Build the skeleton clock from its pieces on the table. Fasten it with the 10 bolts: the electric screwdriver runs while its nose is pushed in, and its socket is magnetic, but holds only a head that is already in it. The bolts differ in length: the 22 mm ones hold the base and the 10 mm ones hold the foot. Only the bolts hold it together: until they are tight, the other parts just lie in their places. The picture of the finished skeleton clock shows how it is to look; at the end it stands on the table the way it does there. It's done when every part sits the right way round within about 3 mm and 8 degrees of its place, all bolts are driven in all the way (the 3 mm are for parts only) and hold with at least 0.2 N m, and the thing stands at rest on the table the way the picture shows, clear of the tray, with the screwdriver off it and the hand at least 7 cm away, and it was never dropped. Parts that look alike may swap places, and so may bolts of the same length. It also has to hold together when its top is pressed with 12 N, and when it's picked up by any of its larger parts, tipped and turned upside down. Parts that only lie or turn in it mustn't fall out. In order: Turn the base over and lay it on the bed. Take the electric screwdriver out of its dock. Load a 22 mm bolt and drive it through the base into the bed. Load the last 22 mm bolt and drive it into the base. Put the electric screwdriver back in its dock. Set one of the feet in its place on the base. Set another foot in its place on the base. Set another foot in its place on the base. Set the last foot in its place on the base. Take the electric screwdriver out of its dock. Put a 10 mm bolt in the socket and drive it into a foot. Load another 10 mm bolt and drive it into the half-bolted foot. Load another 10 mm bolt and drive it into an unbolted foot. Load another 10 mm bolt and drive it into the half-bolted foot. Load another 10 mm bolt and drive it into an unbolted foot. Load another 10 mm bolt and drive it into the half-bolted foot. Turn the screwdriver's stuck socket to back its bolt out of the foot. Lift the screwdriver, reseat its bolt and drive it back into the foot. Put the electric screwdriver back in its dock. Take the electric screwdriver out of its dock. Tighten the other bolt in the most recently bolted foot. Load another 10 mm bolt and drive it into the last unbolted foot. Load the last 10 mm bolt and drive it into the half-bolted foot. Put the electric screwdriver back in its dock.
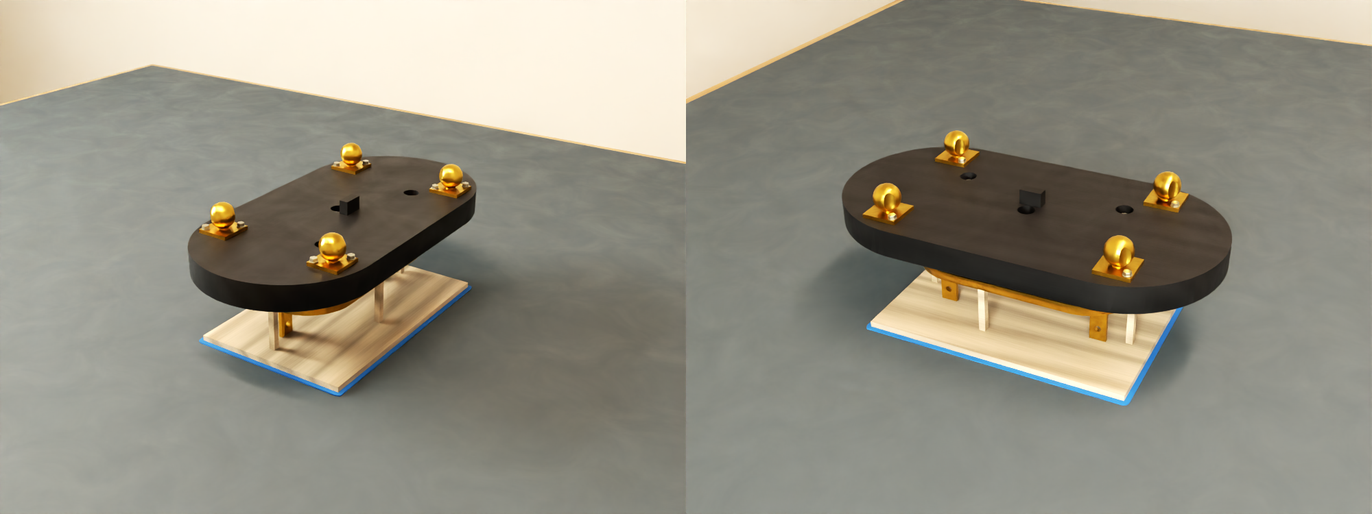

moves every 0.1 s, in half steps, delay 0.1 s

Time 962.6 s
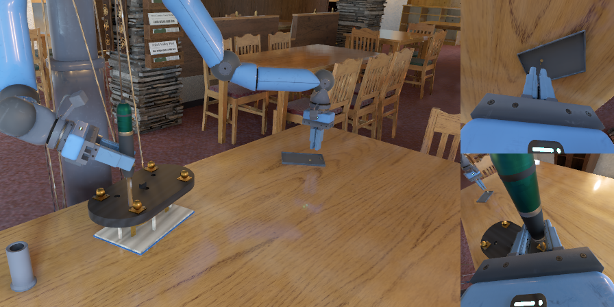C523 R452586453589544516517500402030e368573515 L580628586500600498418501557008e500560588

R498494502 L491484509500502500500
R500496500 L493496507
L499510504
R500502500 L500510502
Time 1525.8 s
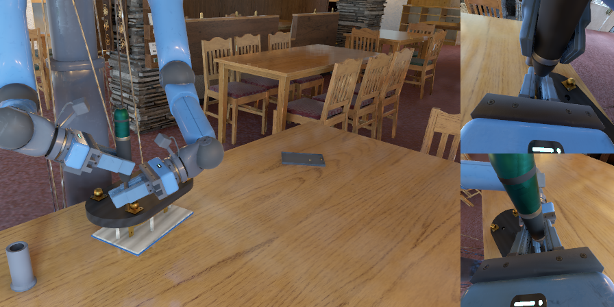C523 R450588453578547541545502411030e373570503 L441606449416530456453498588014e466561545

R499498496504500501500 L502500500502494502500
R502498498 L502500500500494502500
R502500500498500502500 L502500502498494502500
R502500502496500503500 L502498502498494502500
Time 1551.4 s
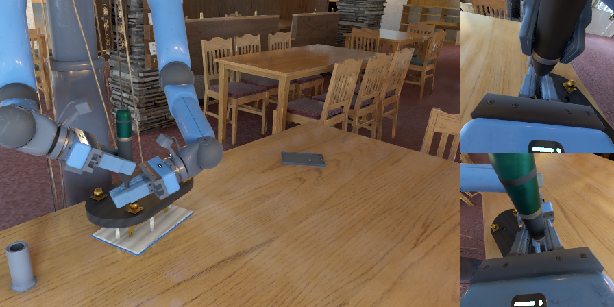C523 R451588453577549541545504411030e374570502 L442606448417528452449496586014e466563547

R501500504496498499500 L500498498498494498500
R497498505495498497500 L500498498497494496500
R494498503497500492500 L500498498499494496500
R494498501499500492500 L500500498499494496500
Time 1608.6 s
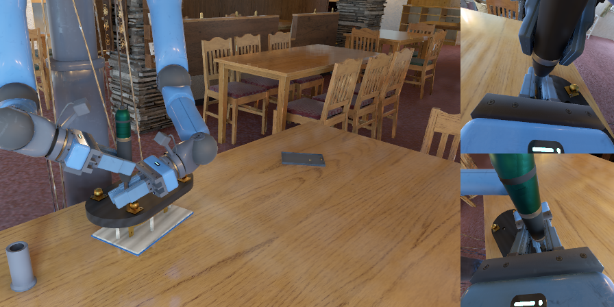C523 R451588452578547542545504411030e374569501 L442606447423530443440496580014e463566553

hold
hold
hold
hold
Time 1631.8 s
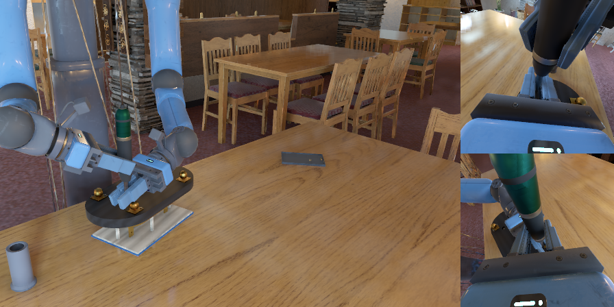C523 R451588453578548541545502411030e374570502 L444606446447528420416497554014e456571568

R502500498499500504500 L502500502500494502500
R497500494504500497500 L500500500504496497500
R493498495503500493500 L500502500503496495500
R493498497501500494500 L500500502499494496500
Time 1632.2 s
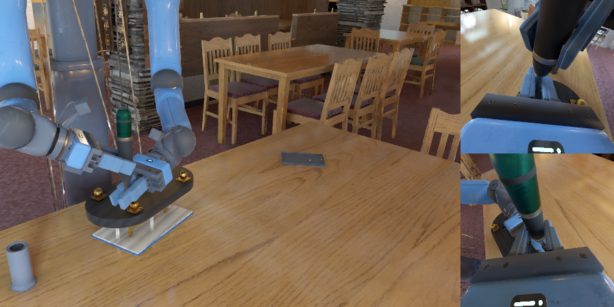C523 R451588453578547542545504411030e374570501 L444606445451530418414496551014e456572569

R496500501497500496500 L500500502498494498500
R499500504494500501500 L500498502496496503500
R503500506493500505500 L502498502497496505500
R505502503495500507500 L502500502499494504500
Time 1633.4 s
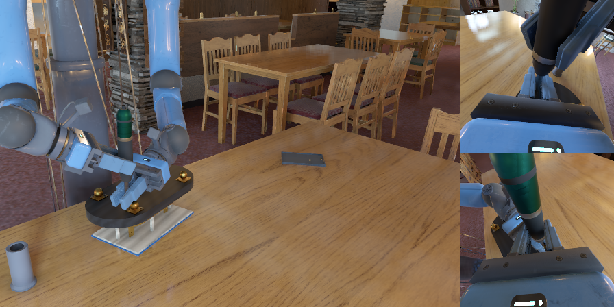C523 R451588453577548541545504411030e374570501 L445606445458529414409496542014e454572572

hold
hold
hold
hold
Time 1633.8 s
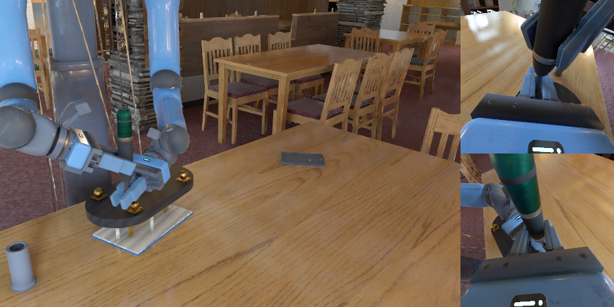C523 R451588453577548541545504411030e374570501 L445606445458529414409496542014e454572572

hold
L500500500500500500514
L500500500500500500505
hold
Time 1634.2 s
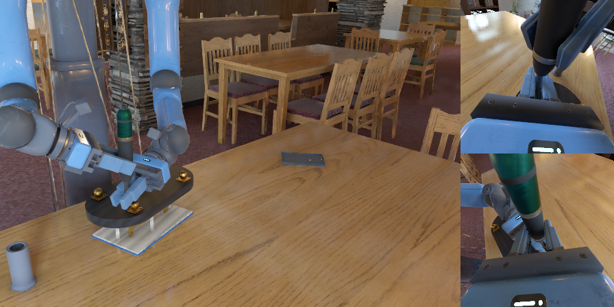C523 R451588453577548541545504411030e374569501 L445606445458529414409495542015e454572572

hold
hold
hold
L496498503500506500500
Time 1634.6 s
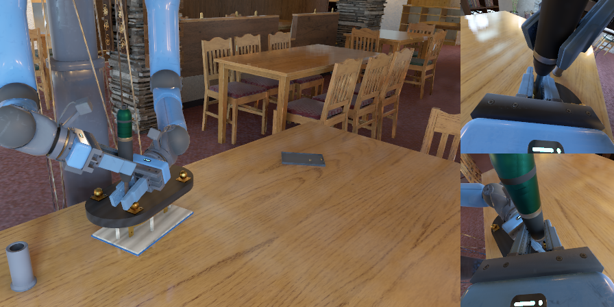C523 R451588453577548541545504411030e374569501 L445606445458529414409495542019e454572572

L493498505500522500500
L491500505500534500500
R500500500 L491498505500538500500
L491498507500540500500
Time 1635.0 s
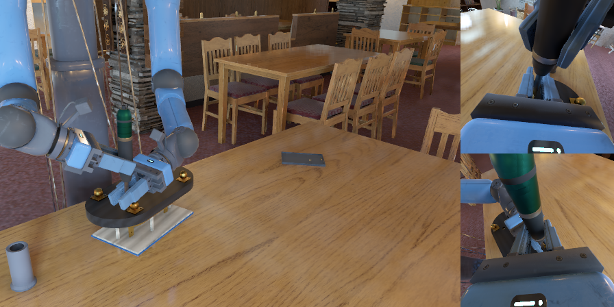C523 R451588453577548541545504411030e374570501 L444606446444529422418496558019e456571568

R498498500 L491498507500540500500
L491498507500538500500
L493500509500538500500
L493502509500540500500
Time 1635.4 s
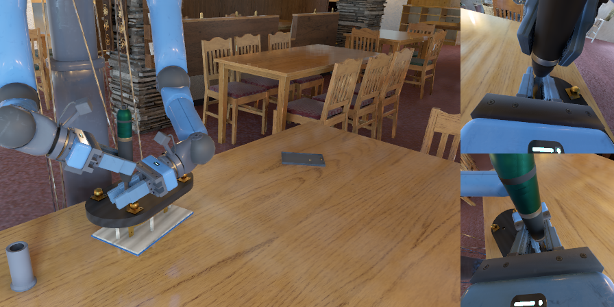C523 R451588453577548541545504411030e374569501 L442606447424528442439496579019e462567555

L495500509500540498500
L495498509500530498500
L497498507502516500500
hold
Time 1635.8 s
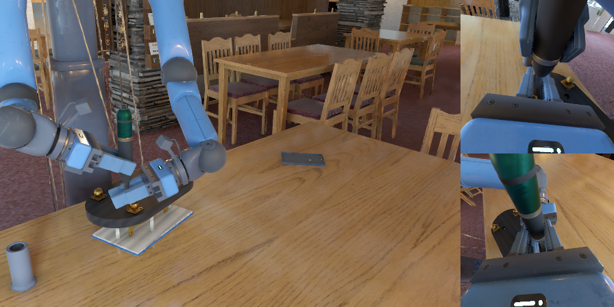C523 R451588453577548542545504411030e374569501 L441606449412528462460497591019e468558541

hold
L500500500500500500481
hold
hold
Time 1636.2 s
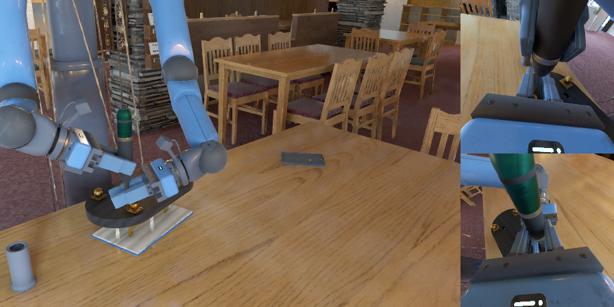C523 R451588453577548541545504411030e374569501 L441606449411528463461496592018e468557539

hold
hold
hold
hold
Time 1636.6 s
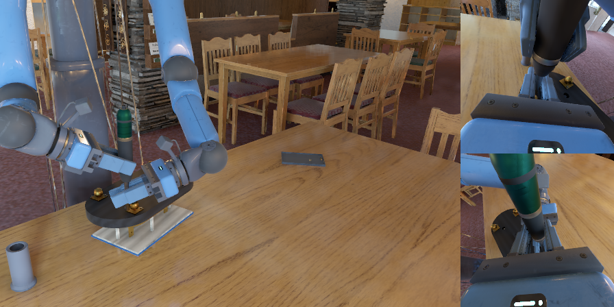C523 R451588453577548542545504411030e374569501 L441606449411528463461496592014e469557539

hold
hold
hold
hold
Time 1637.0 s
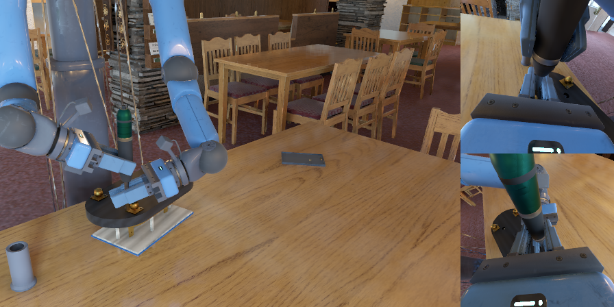C523 R451588453577548542545504411030e374569501 L441606449411528463461496592014e469557539

hold
hold
hold
R498498498 L498498500500498498500
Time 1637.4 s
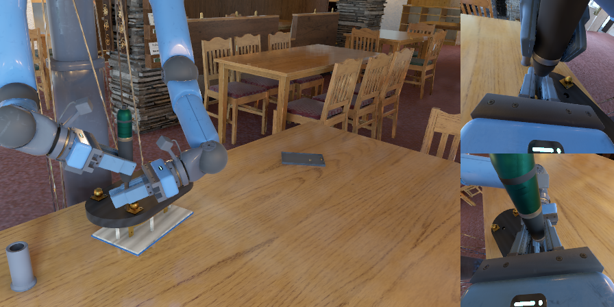C523 R451588453577548541545504411030e374569501 L441606449411528463461496592014e469557539

R496498499500500498500 L500498498500496498500
L500496498500496498500
R496496503495500497500 L500496500498494498500
R497498507492500499500 L500496500496494499500
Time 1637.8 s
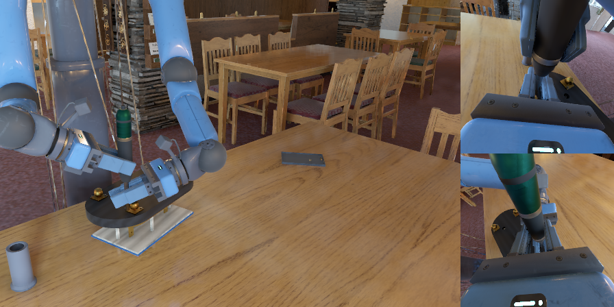C523 R451588453577548542546504411030e374569501 L441606449413529461459496591014e468558541

R501498506492500503500 L502496500494494503500
R503498504495500505500 L502496498498494502500
R500498498500500502500 L500496498502494500500
R495498497504500497500 L499496496504494497500
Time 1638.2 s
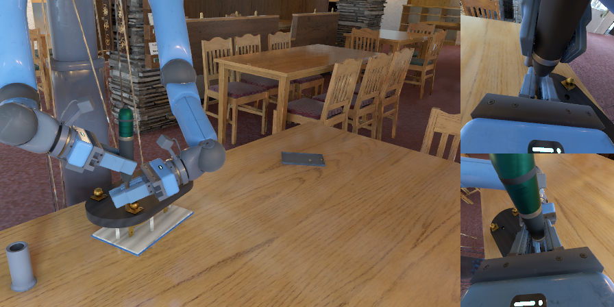C523 R451588453577550540545503411030e374570502 L441606449414527457455497589014e467560543

R491498495505500493500 L498498498503494495500
R490498500501500494500 L500496498499494496500
R495498505496500499500 L500496500496496501500
R499498508492500503500 L502496500494494503500
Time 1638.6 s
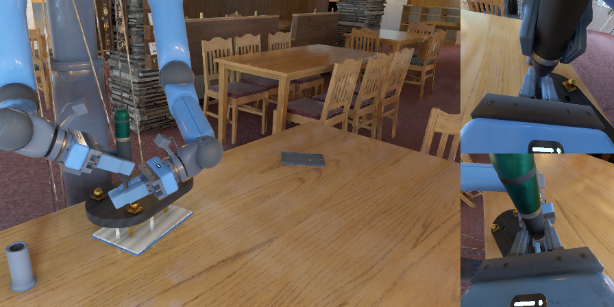C523 R451588453578547541545503411030e374570501 L441606448416530454451497587014e466562546

R503500508493500505500 L502496500495494505500
L502496500498494502500
R497498496502498500500 L500498498502494500500
R495498493506498497500 L499500496504494497500
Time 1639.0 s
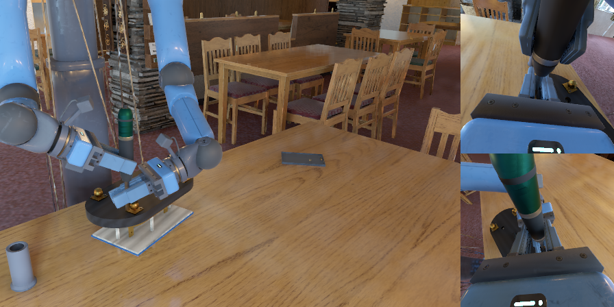C523 R451588453577549540545502411030e374570503 L442606448418528450448498585014e465563548

R491498495503500495500 L497500496502496498500
R492498499501500494500 L500500498500494498500
R496500503495500497500 L500498500496494499500
R501500506492500501500 L502498500494494503500
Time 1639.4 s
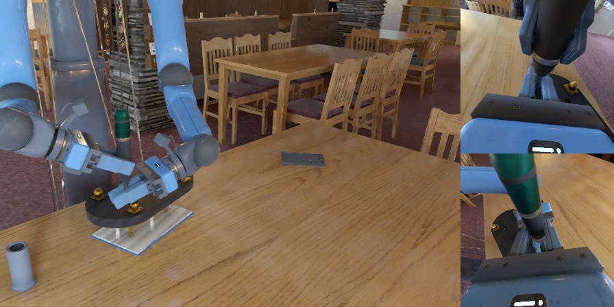C523 R451588453578547542546503411030e374570501 L442606448420530448444497583014e464564550

R503500506493500505500 L502498502497496505500
R502498502495500505500 L502498500498494502500
R500498498500500502500 L502500498502494500500
R495496495504500497500 L500500498504494497500
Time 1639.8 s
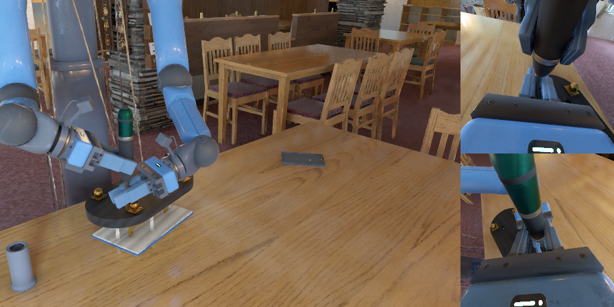C523 R451588453577549540545502411030e374570502 L442606448422527444441497581014e463565552

R491496493505500493500 L500500498503494495500
R491496497501500494500 L500500498499496496500
R496496503496500499500 L502498500496496501500
R501498506492500501500 L502498502494494503500
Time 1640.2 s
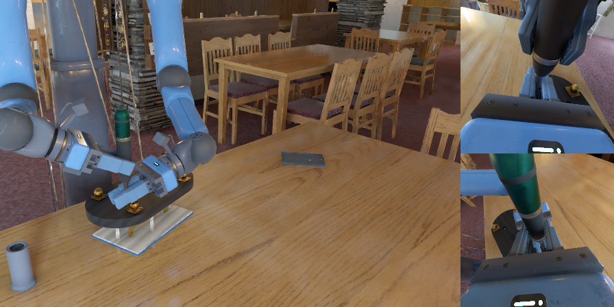C523 R451588453578547541545503411030e374570501 L442606447424530442438497579014e462566554

R503498506493500505500 L502498502494494503500
R502500502 L502498500498494502500
R497498496502500500500 L502500500502494500500
R493498495504500497500 L500500498504496497500
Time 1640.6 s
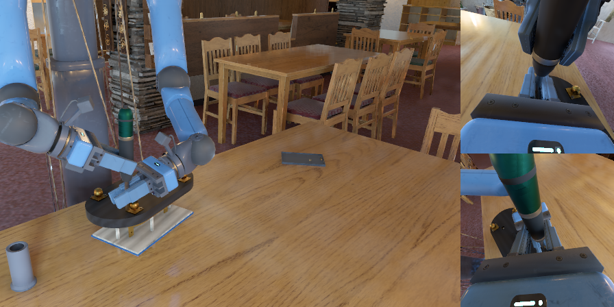C523 R451588453577549540545503411030e374570502 L442606447427527438435497576014e462567556

R491500495503500493500 L500500500501496496500
R491500497 L500498500499494496500
R496500503496500499500 L500498500498494500500
R499502508492500503500 L502496502494496503500
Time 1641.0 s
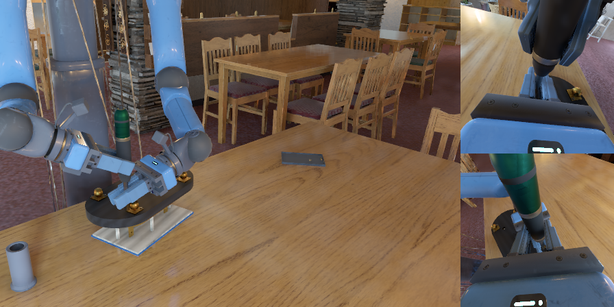C523 R450588452578546542545503411030e374570501 L442606447430530436432497573014e461568558

R503502508493500505500 L502496502494496503500
R503500506497500505500 L502498500498494502500
R500500500502500502500 L500498498502494500500
R495498497504498497500 L500500498504494497500
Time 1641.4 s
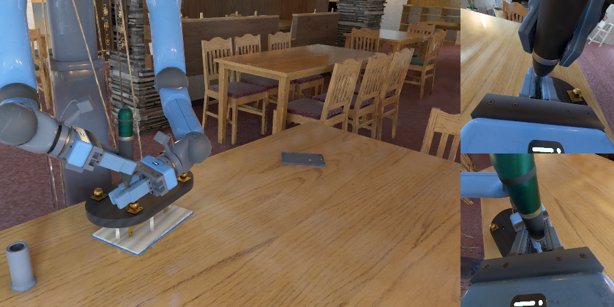C523 R451588453577550540545502411030e374570502 L443606447431527432429497570014e460569559

R493498497505500493500 L500500498503496495500
R494498499501500494500 L500498498499496496500
R497498505496500499500 L500498500496494501500
R501498508494500503500 L502496500494494503500
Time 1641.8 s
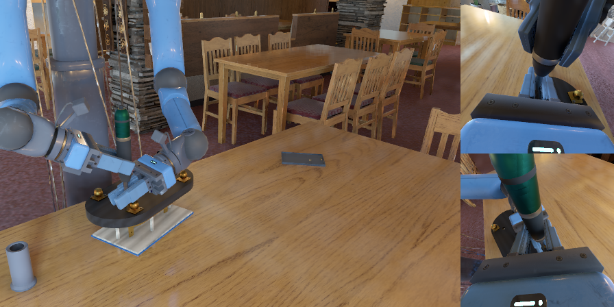C523 R451588453578547541545503411030e374570502 L443606446434530431427497568014e459569561

R503498508493500505500 L502496500496494503500
R503498506497500505500 L502498500498494502500
R500498500502498500500 L500498500502494500500
R495498497506498497500 L500500498504494497500
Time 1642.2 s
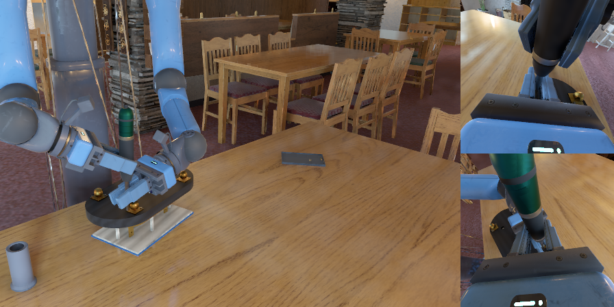C523 R451588453577550540545502411030e374570503 L443606446437527427424497565014e459570563

R491496495505500493500 L498500498503496495500
L500498500499496496500
R496498503498500498500 L500498500496494501500
R499500506494500501500 L500498502496494503500
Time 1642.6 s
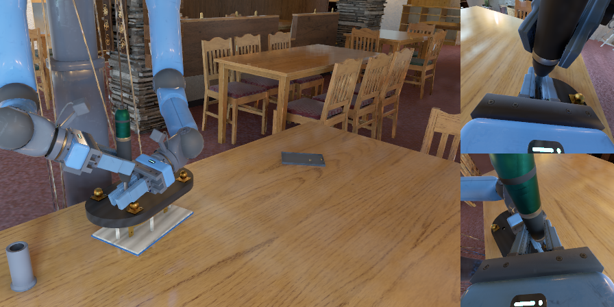C523 R451588453578547541545503411030e374570502 L443606446440530426422497562014e458570564

R503500506493500505500 L502496502497494505500
L502498502498494502500
R499498496502500500500 L502498500502494500500
R495498495506500497500 L500500500504496497500
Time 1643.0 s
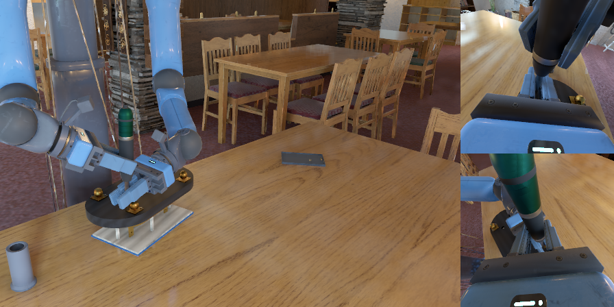C523 R451588453577549540545502411030e374570502 L444606446443527423419496558014e457571566

R493498495503500493500 L500500500501496496500
R493498497 L500498500499494496500
R496500503496500499500 L500498502496494501500
R501500506492500501500 L502498502494494503500
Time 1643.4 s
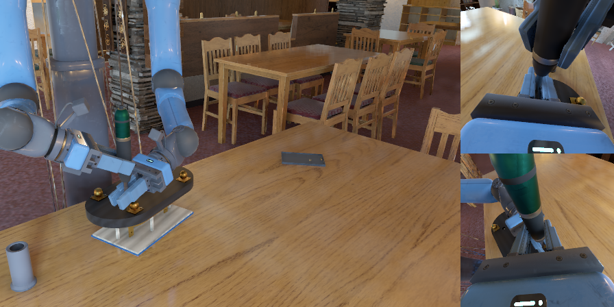C523 R451588453578547542546503411030e374570501 L444606445446530421417497555014e456571567

R503500506493500505500 L502498502496494503500
R502500502 L502498500498494502500
R500498498502500502500 L502500500502496500500
R495498495504500497500 L500500498504496497500
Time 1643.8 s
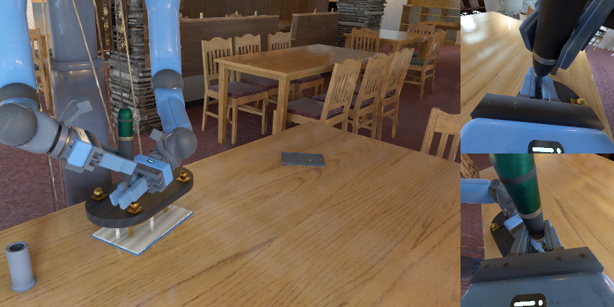C523 R451588453577549540545502411030e374570502 L444606446449527418415496552014e456572569

R491496495505500493500 L500500498503494495500
R492496499501500494500 L500498500500494498500
R497496505496500499500 L502498502496494501500
R499498508494500501500 L502498502494494503500
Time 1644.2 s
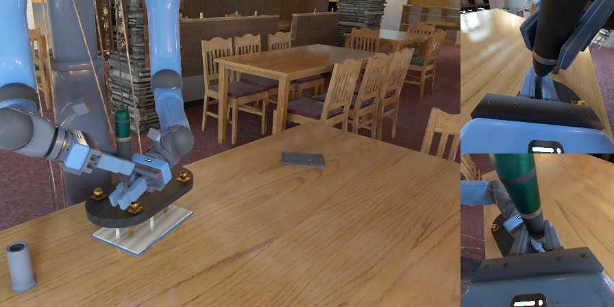C523 R451588453578547541545503411030e374570501 L444606445453530417413497549014e455572570

R503498508493500505500 L502496502496494503500
R503498506497500505500 L502498500498494502500
R498498498502500502500 L502498500502496500500
R495498497506498497500 L502500498504496497500
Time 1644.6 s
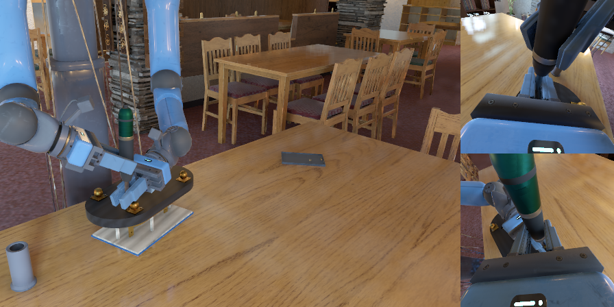C523 R451588453577550540545502411030e374570503 L445606445456527414411496545014e455572571

R495498497 L500500498502494498500
R498498498502500498500
R500500500500500500500
R502500502500500502500 L500498502498500502500
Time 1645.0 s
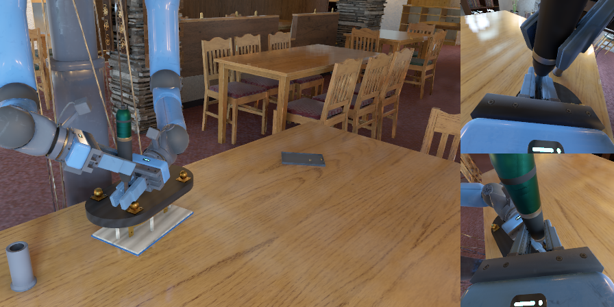C523 R451588453577548541545504411030e374569501 L445606445459530414409496542014e454572572

hold
hold
hold
hold
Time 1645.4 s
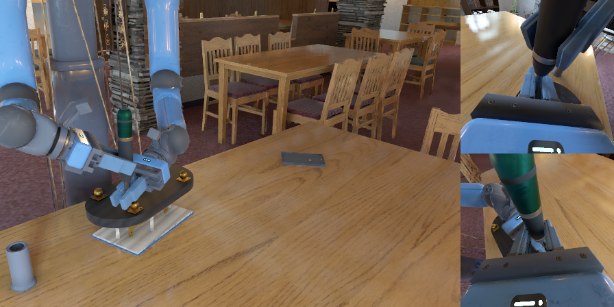C523 R451588453577549541545504411030e374569501 L445606445459529414409495542014e454572572

hold
R500500500500500500500
L500500500500500500515
L500500500500500500505
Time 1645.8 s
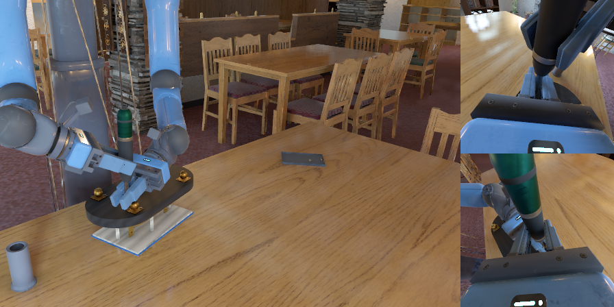C523 R451588453577549541545504411030e374569501 L445606445458529414409495542014e454572572

hold
hold
hold
hold
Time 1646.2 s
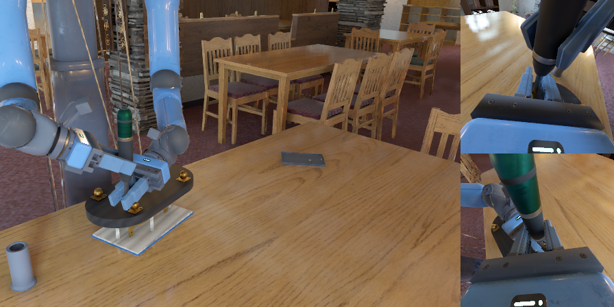C523 R451588453577549541545504411030e374569501 L445606445458529414409495542019e454572572

L498498502500502500500
L494500503500514500500
L492500503500530500500
L492500503500538500500
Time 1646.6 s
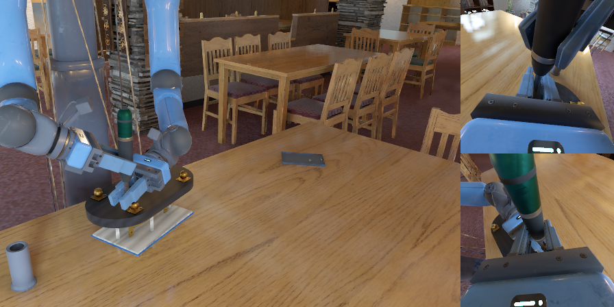C523 R451588453577549541545504411030e374569501 L444606445452529417413495549019e455572571

L493500505500538500500
L491500507500538500500
L491500509500540500500
R500498500 L493500509500540498500
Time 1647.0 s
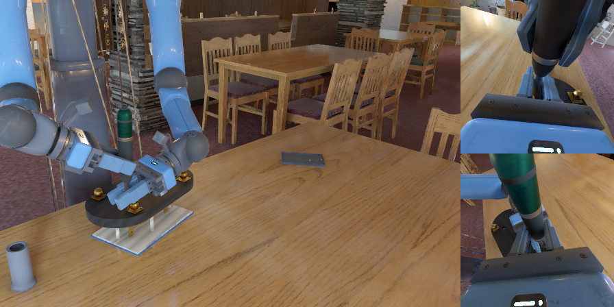C523 R451588453577549541545504411030e374569501 L442606447430528434430496572019e460569560

L493500509500538500500
L495500509500538500500
L495498509500536500500
R498498500498500500500 L497498507500524500500
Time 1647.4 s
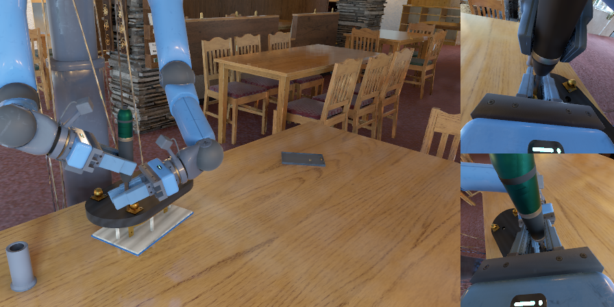C523 R451588453577549541545504411030e374569501 L441606448414528456454497589019e466562546

hold
L498500502502502498500
L498498500502500498481
L498498500500500500500
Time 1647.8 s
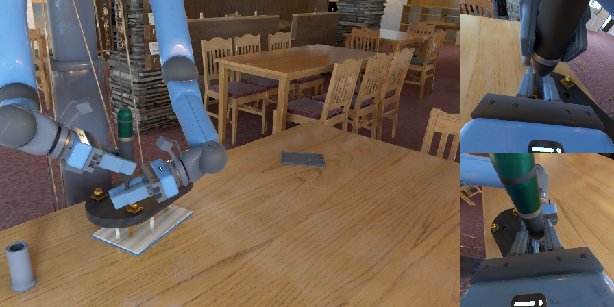C523 R451588453577549541545504411030e374569501 L441606449412528463460497592019e468557539

hold
hold
hold
hold
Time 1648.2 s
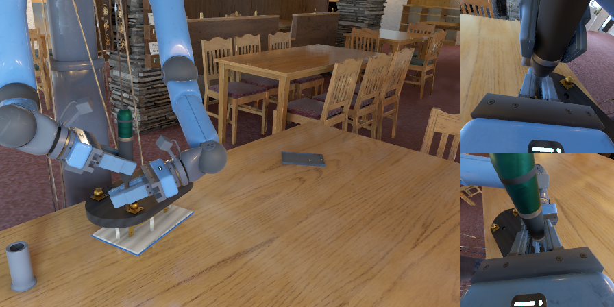C523 R451588453577549541545504411030e374569501 L441606449411528463461496592014e468557539

hold
hold
hold
hold
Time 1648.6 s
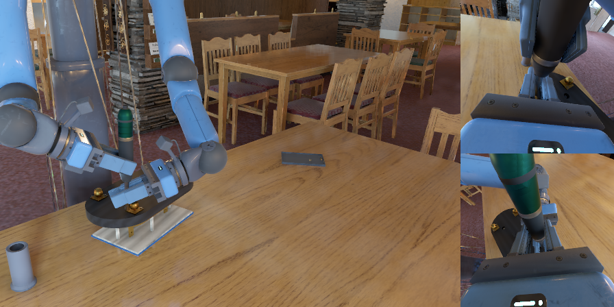C523 R451588453577549541545504411030e374569501 L441606449411528463460496592014e468557539

hold
hold
hold
hold
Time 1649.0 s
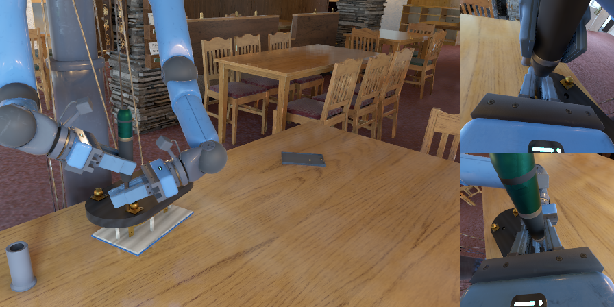C523 R451588453577549541545504411030e374569501 L441606449411528463460496592014e468557539

hold
R498498498500500498500 L500498500500498498500
R496498499501500496500 L500498500500496498500
R496498501497500496500 L500498500498494498500
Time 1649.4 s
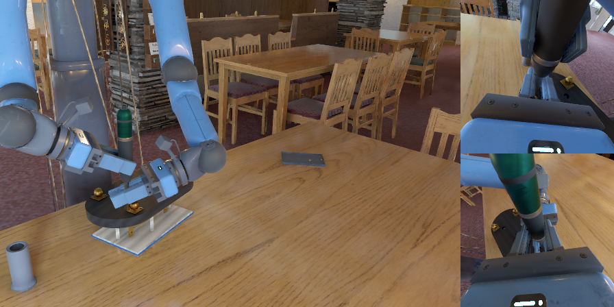C523 R451588453577548542545504411030e374569501 L441606449412529462460496591014e468557540

R497498505494500499500 L500498500496494499500
R501498506492500501500 L500498500496494503500
R503500506493500505500 L502498500496494503500
R500500500498500502500 L502498500500496502500
